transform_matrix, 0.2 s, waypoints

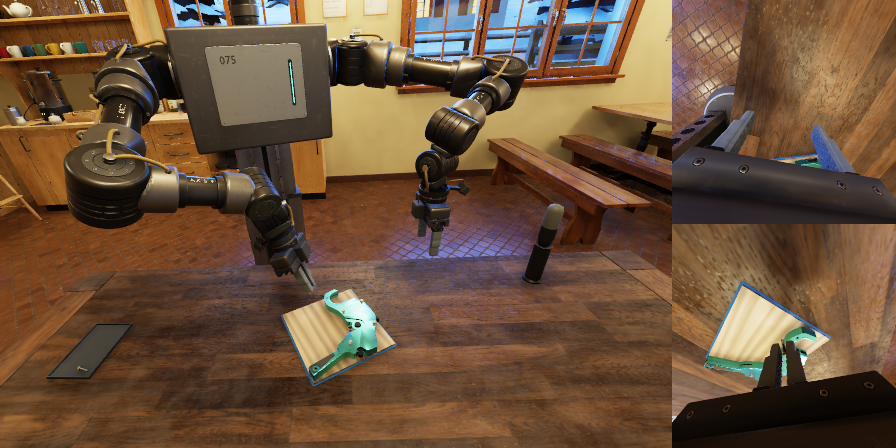R 368 16 82, 22 31 -93, -83 55 -1, 8. L 389 335 142, 0 0 -100, 97 -26 0, 80. Base. Camera 938 -85 572, -83 26 -49, 33 94 -5
right matrix: -0.508 -0.834 0.215 0.368 -0.775 0.552 0.308 0.016 -0.376 -0.010 -0.927 0.082; gripper: 0.008
left matrix: 0.255 0.967 -0.003 0.389 0.967 -0.255 0.000 0.335 -0.001 -0.003 -1.000 0.142; gripper: 0.080
base: 0.000 0.000 0.000

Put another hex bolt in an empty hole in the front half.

right matrix: -0.410 -0.875 0.257 0.371 -0.829 0.475 0.296 0.051 -0.381 -0.092 -0.920 0.077; gripper: 0.000
